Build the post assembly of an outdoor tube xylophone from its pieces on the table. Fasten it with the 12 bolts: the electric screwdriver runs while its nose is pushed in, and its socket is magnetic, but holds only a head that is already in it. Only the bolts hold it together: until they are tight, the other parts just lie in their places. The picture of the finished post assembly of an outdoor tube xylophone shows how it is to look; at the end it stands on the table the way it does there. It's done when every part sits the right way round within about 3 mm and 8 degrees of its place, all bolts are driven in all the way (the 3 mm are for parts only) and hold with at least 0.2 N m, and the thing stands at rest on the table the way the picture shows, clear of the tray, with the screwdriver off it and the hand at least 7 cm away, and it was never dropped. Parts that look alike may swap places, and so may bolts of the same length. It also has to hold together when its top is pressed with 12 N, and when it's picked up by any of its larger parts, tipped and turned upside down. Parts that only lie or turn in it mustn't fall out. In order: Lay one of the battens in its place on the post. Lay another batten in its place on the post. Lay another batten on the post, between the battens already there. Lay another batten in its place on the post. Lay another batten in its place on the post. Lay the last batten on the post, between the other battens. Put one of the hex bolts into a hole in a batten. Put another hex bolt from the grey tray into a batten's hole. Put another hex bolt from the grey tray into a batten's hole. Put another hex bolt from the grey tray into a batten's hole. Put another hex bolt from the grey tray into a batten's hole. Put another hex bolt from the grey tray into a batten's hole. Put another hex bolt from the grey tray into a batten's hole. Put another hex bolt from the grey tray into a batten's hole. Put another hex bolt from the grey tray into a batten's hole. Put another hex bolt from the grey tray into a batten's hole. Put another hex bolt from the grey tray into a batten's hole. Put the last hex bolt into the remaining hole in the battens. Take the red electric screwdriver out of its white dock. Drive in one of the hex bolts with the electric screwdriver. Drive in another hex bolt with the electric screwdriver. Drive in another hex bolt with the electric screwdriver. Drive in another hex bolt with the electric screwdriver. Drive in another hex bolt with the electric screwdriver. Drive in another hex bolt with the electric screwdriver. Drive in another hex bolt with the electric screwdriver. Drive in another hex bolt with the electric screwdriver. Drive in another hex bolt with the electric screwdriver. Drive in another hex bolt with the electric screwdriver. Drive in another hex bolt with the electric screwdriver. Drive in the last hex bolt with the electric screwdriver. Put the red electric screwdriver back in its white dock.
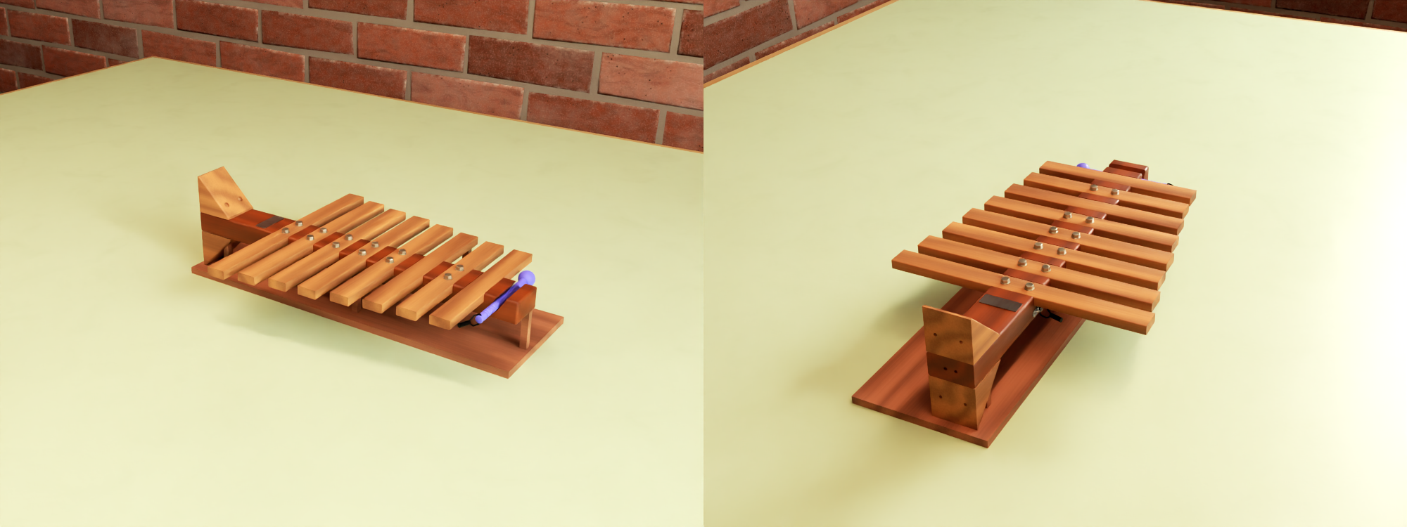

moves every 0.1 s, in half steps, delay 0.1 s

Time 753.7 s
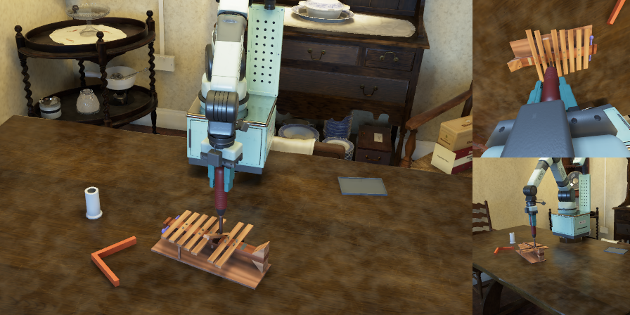C531 R503714566501600501410500543032e508599624

R496508495
R497508497
hold
hold
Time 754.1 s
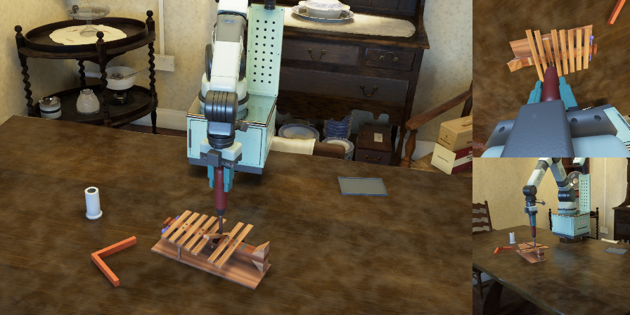C531 R503714566502600502410501543032e508599624

hold
R498510494
hold
R499512496
R497508497
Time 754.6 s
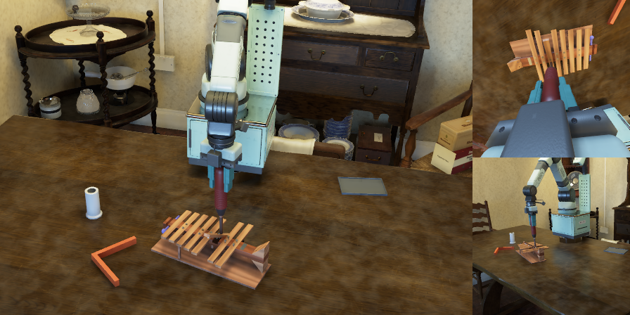C531 R503714566501600502410501544032e508599624

hold
hold
hold
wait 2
R499510498
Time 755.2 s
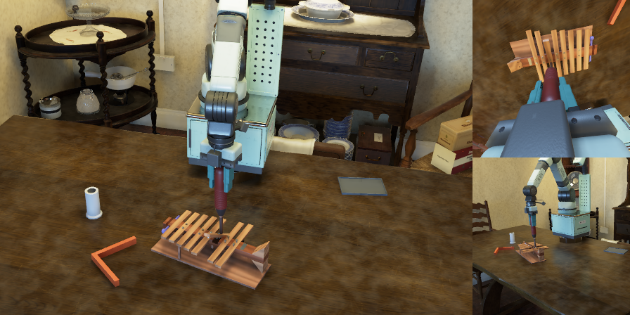C531 R503714566501600501410501543032e508599624

hold
hold
R497510497
hold
hold
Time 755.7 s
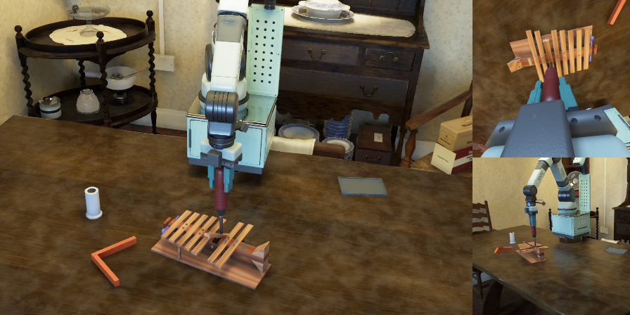C531 R503714566501600501410501543032e508599624

hold
hold
R499512498
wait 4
R497514497
hold
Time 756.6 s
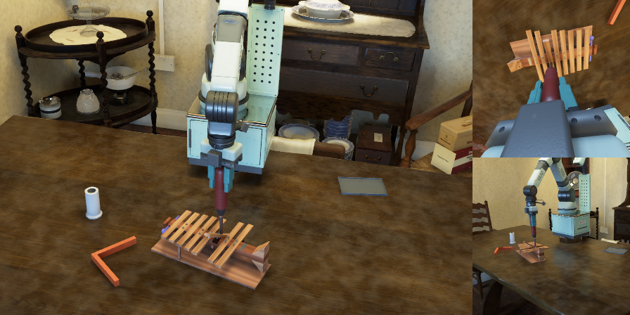C531 R503714566501600501410501543032e508599624

R499514498
hold
hold
hold
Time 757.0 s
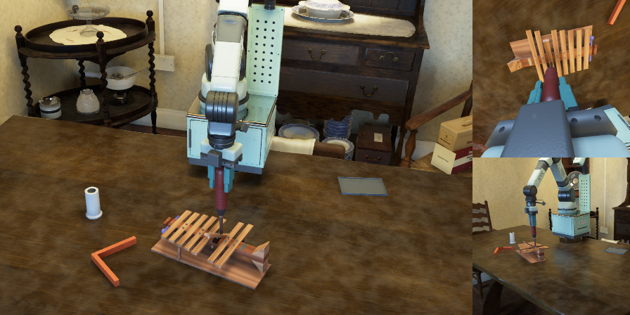C531 R503714566501600501410500543032e508599624

hold
R499514496
R499516496
hold
R500498500500500500500
hold
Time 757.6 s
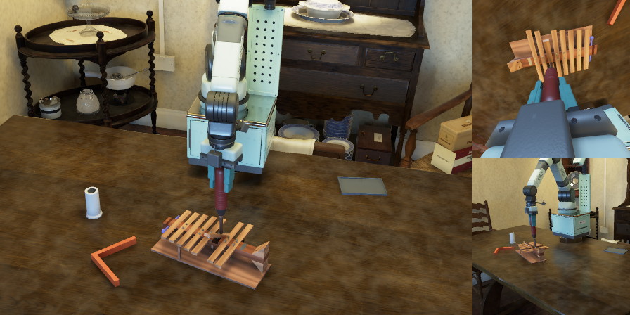C531 R503714566501600501410500543032e508599624

hold
hold
hold
hold
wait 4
